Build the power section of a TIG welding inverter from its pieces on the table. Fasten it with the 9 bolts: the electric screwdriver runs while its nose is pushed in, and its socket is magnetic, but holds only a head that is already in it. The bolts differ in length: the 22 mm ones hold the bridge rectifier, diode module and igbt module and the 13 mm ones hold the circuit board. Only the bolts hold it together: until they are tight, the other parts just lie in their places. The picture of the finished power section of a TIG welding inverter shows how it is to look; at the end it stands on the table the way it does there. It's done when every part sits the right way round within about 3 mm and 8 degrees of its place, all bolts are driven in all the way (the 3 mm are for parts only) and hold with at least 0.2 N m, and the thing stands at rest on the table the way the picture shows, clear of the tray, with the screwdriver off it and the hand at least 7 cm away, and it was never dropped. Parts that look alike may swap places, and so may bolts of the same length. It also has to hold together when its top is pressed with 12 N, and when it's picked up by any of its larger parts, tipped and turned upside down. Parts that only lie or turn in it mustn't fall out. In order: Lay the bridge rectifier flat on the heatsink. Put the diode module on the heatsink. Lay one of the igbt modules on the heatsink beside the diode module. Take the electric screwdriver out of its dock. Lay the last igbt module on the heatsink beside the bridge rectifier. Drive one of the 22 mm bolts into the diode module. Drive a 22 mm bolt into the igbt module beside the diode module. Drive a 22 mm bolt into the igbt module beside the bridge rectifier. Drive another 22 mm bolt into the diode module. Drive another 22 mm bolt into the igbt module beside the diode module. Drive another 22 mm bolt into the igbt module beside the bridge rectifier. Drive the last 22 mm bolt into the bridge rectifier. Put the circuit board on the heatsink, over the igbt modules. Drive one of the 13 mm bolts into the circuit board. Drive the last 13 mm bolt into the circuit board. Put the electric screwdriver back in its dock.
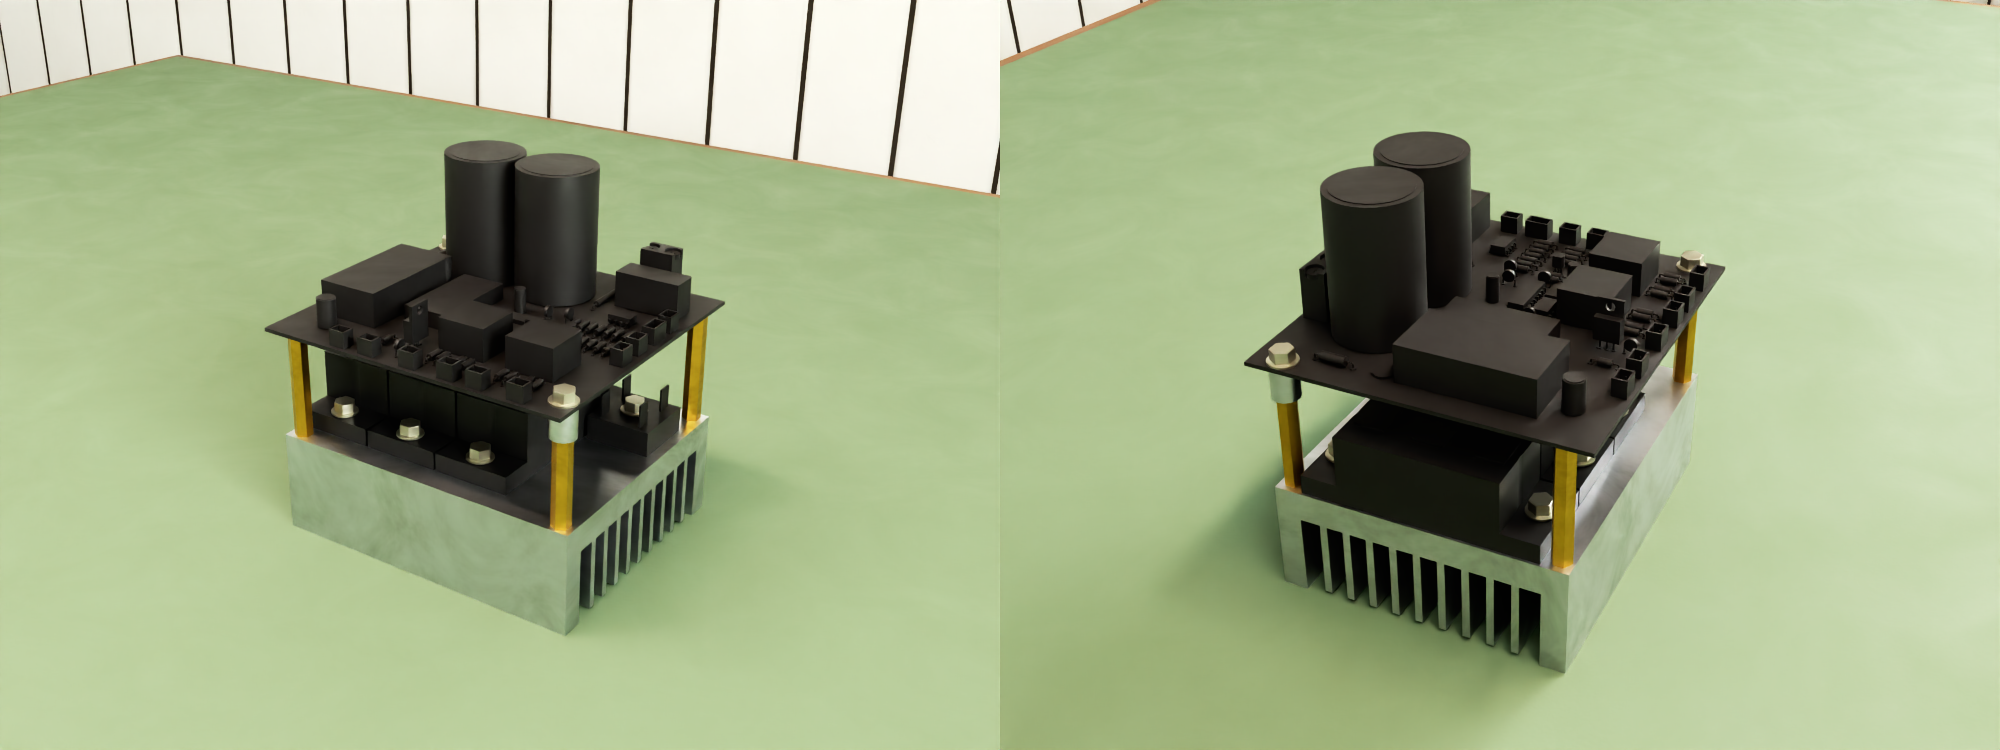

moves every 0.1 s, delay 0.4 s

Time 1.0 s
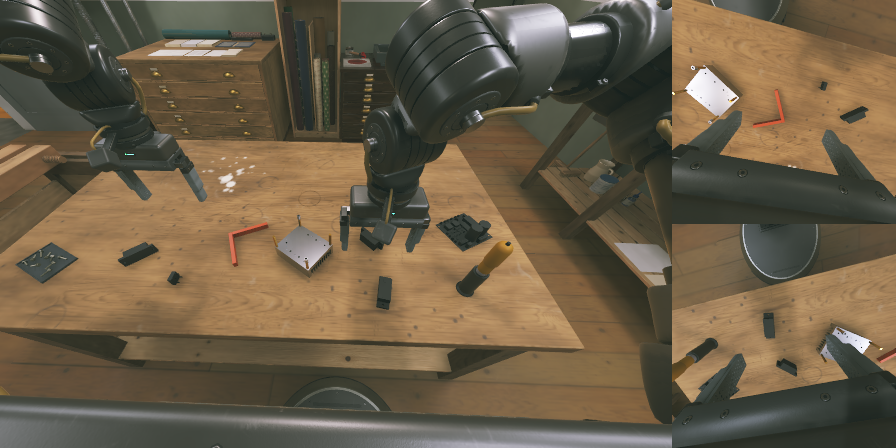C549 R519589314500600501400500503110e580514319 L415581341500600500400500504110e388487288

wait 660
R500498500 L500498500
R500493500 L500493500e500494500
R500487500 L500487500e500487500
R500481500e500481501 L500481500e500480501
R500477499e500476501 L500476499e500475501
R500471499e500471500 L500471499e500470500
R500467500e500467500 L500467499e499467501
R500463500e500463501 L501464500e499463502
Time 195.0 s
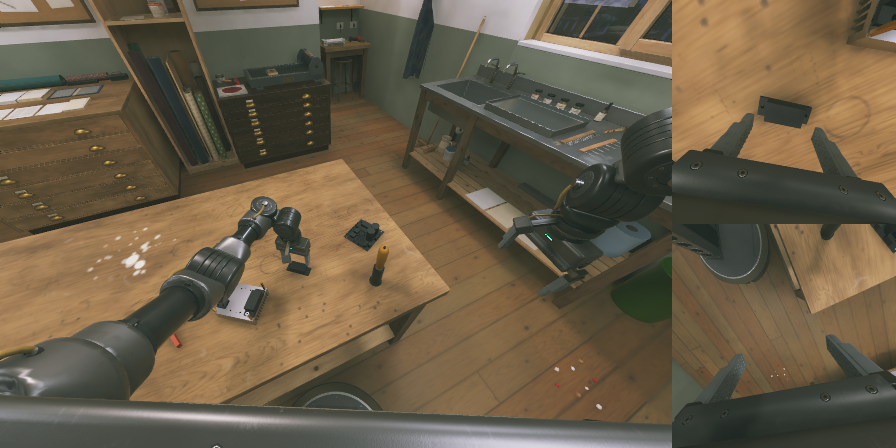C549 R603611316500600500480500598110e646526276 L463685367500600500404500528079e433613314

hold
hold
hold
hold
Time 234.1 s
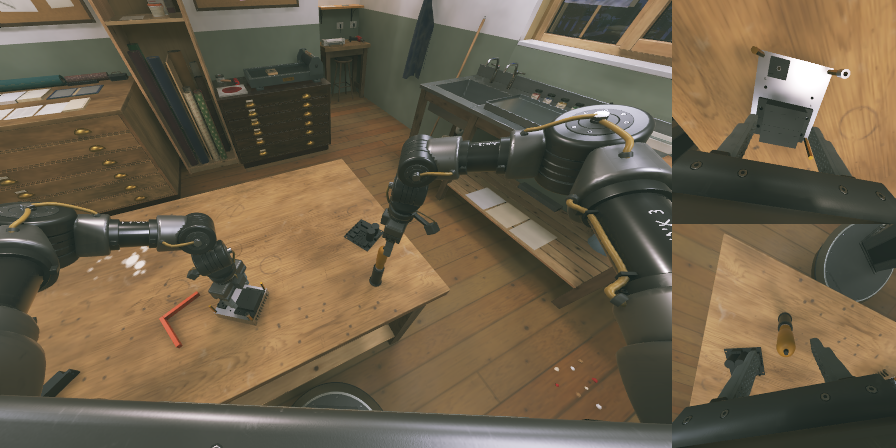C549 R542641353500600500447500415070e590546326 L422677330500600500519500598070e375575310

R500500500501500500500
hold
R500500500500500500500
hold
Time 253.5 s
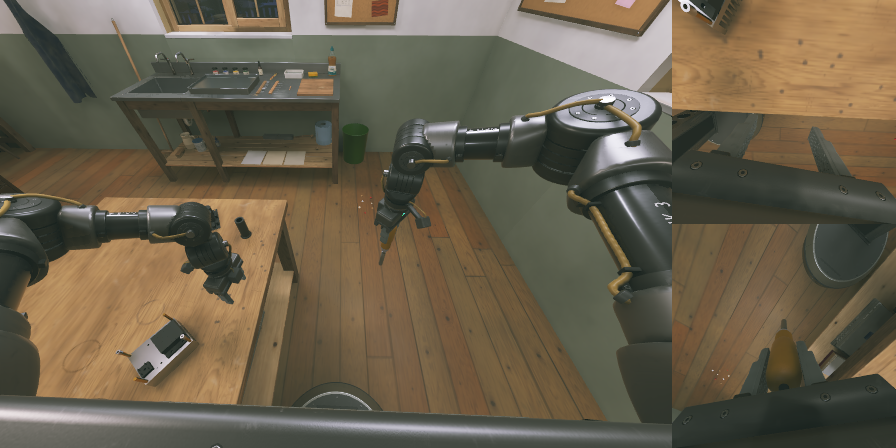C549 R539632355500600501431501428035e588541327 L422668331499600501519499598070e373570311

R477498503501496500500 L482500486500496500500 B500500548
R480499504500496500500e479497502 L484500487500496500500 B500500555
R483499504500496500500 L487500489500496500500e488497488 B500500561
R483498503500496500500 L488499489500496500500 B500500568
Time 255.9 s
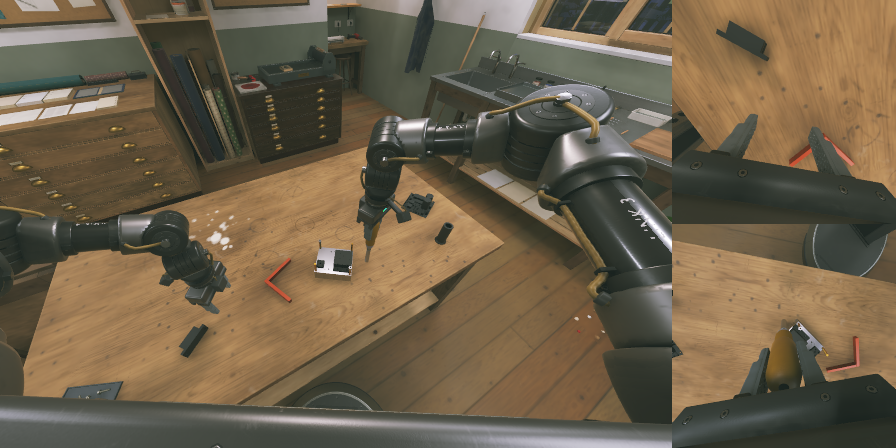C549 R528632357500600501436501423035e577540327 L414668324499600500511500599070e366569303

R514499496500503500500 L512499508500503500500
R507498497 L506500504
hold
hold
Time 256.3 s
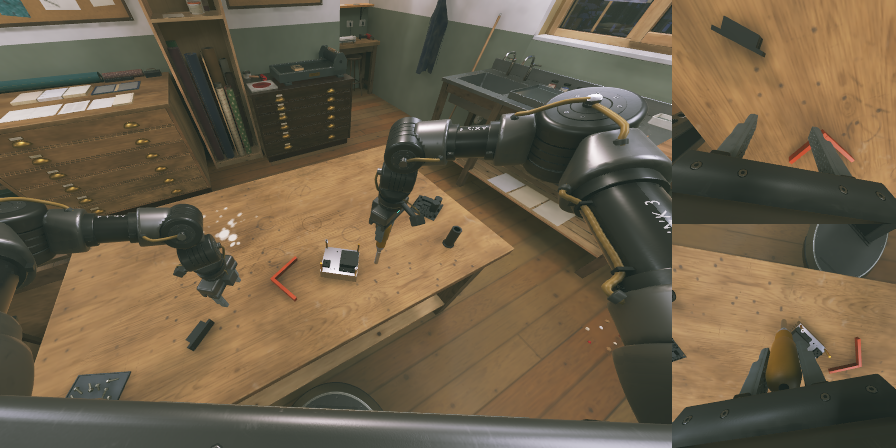C549 R536632355500600501432500426035e585540327 L420668329500600500517500598070e370570307

hold
hold
hold
hold
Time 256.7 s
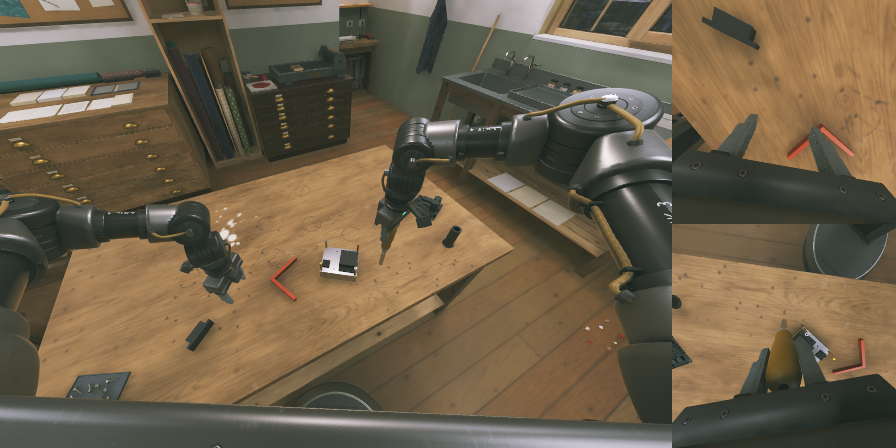C549 R539632354500600501431501428035e588540326 L422668330500600500519500598070e373570310

hold
hold
hold
hold
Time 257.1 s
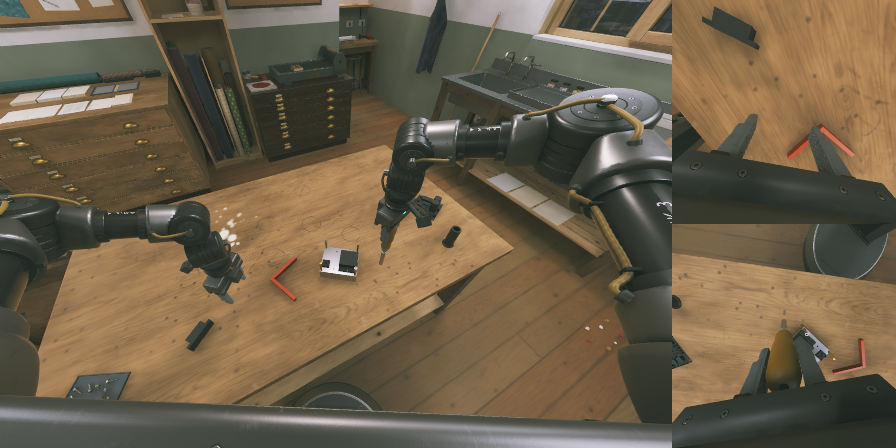C549 R539632354500600501431500428035e588540326 L422668330500600500519500598070e373570310

hold
hold
hold
hold
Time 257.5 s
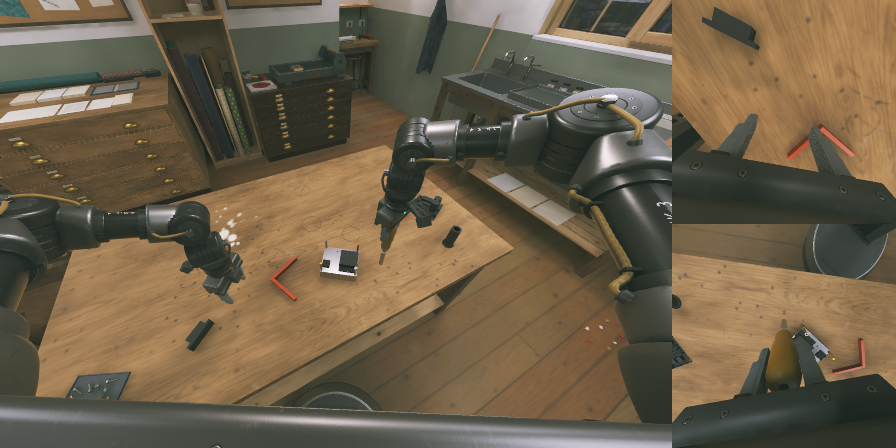C549 R539632354500600501431501428035e588540326 L422668330500600500519500598070e373570310

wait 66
L500500500500500500510
L497501498499500498500
L492504496499501496500
L481508492497502491500
L472513487496504487500
L463517482494504483500
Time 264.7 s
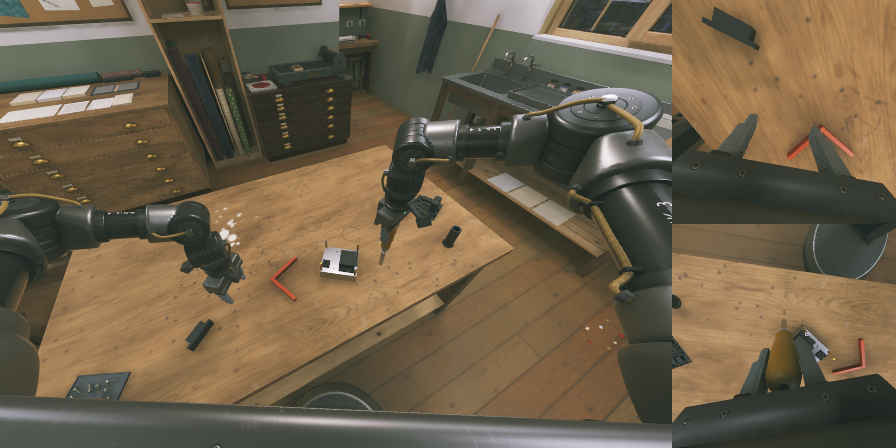C549 R539632354500600501431501428035e588540326 L422668330500600500519500598070e373570310

L459521479494505480500
L457522479494505478500
L456522479494505478500
L456520480494505478500
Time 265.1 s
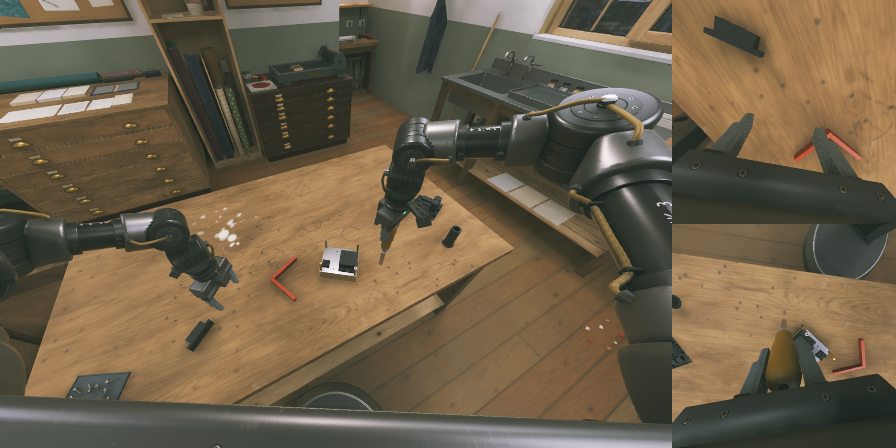C549 R539632354500600501431500428035e588540326 L414672327513599495523502597080e365571301

L457520480494505478500
L460518481495504479500
L465515484496503482500
L473510488497502487500
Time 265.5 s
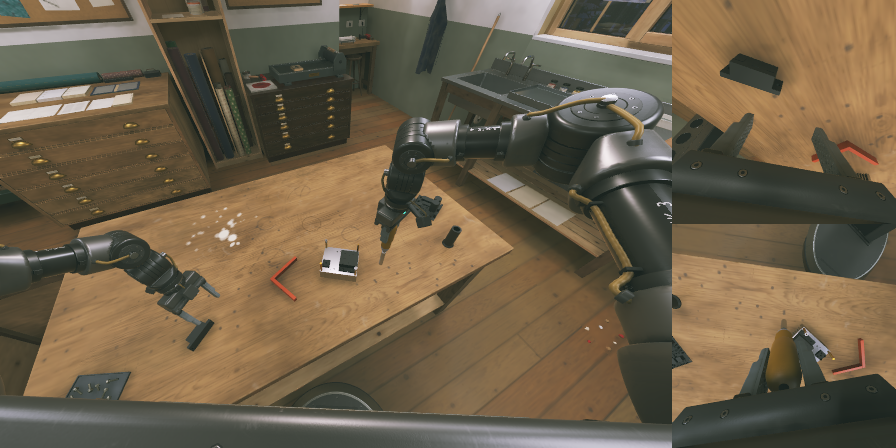C549 R539632354500600501431501428035e588540326 L397680318540590484530504595080e355574287

L482506493498502491500
L491502497499501495500
hold
L499500499
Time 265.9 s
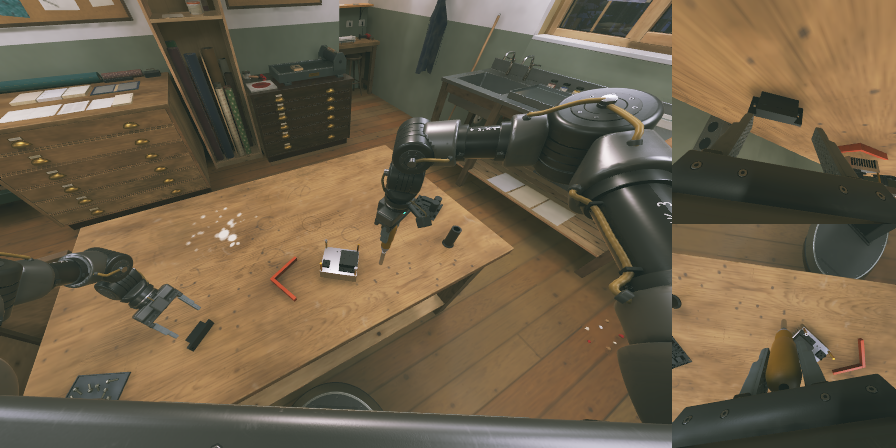C549 R539632354500600501431501428035e588540326 L382687311561575476536501593080e359582289

hold
hold
hold
hold
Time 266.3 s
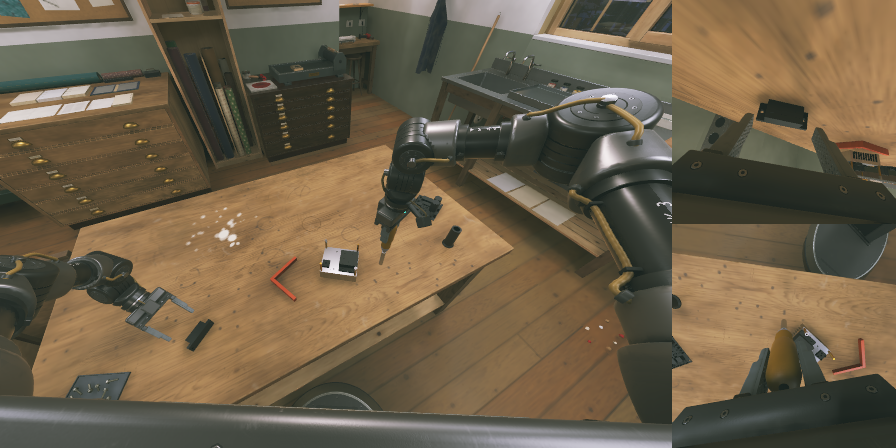C549 R539632354500600501431500428035e588540326 L378688310566570474537500593080e364588292

hold
hold
hold
hold
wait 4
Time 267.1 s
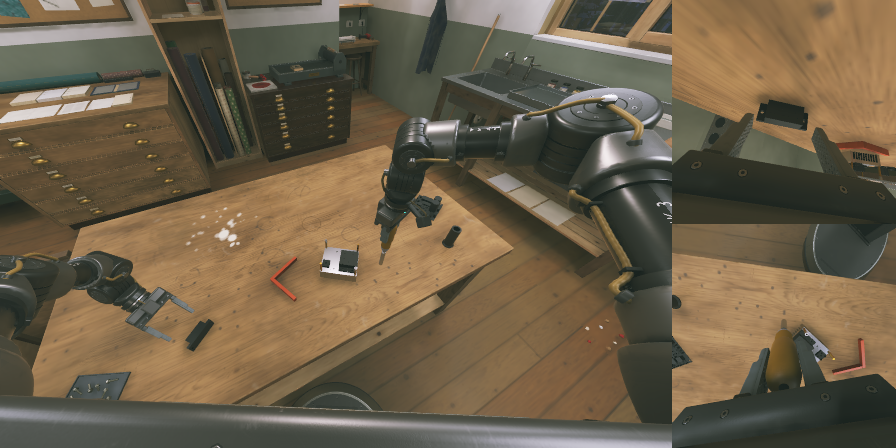C549 R539632354500600501431501428035e588540326 L378688310566571474537500593080e364588293

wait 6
L502501499
L504504499
L508509498
L513514496
L516517495
L517518494
L514515495
L511511496
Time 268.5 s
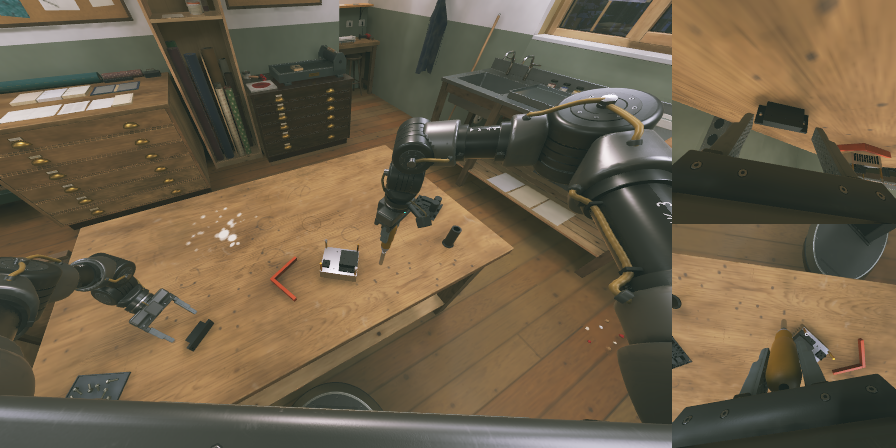C549 R539632354500600501431501428035e588540326 L380691310566571474537500593080e365589292

L507506497
hold
hold
hold
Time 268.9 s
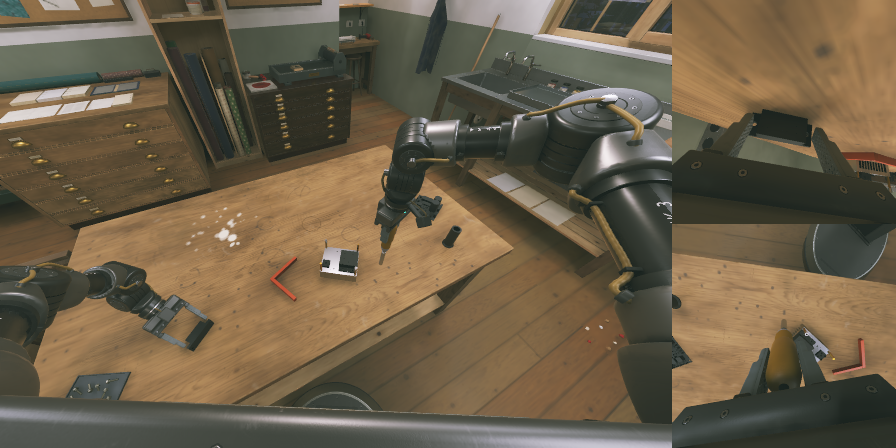C549 R539632354500600501431500428035e588540326 L386697308566571474537500593080e366593291

L500500499500501500460
L501500499500501500460
L501500500500500500460
L500499500500500500460
L500499500500500500490
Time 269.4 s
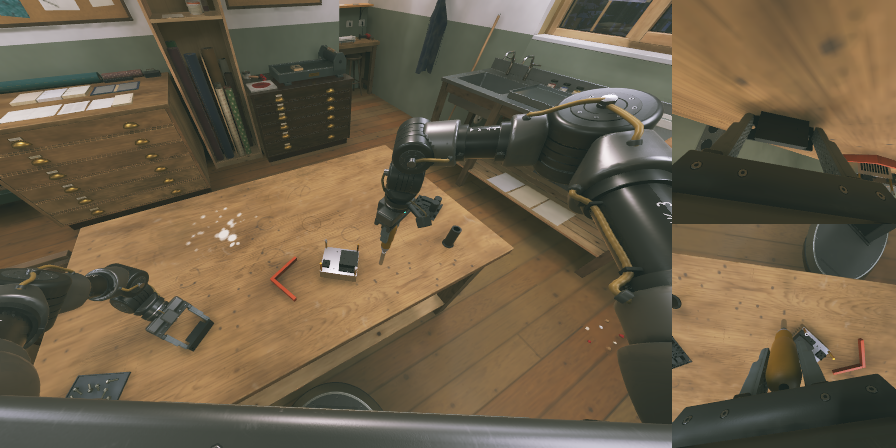C549 R539632354500600501431501428035e588540326 L388698307566571474537500593080e366594290

L500497500500500500490
L500494500500500500490
L499488500
L499483500
L500483499
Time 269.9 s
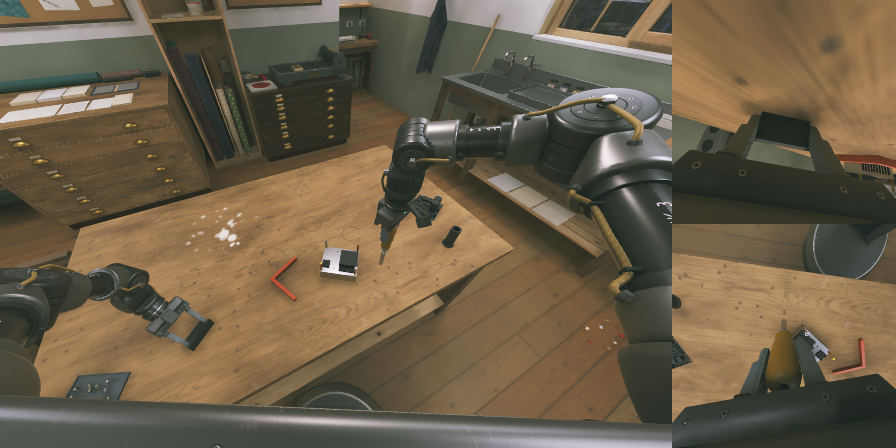C549 R539632354500600501431501428035e588540326 L388698307565571473538500593063e366594291

L500486499
L500491499
hold
hold
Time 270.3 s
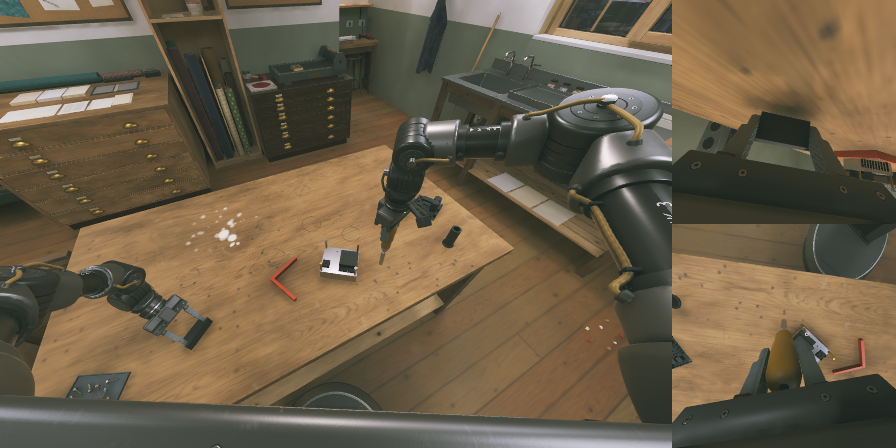C549 R539632354500600501431500428035e588540326 L388694307565571473538500593063e363591290

hold
hold
hold
hold
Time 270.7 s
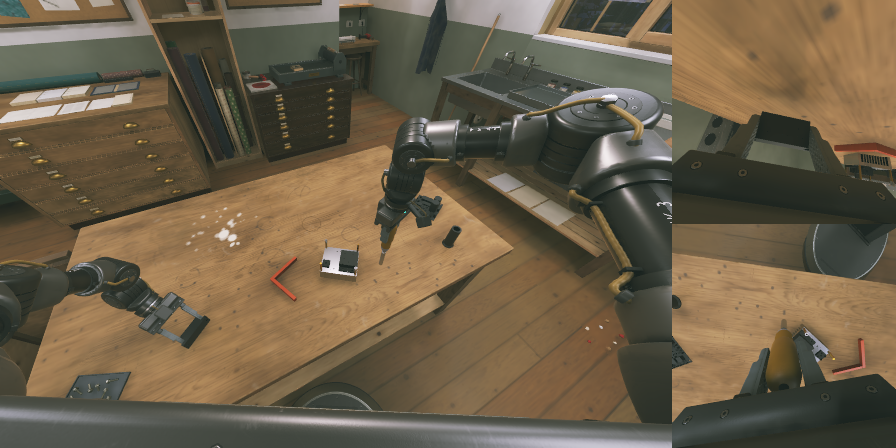C549 R539632354500600501431501428035e588540326 L387691307565571473538500593063e361588288

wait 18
L501499500502501500500
L501497500506503499500
L501495500512507498500
L501492499519511496500
L502489499525515495500e481480480
L502487499529518495500
L503486500531519496500
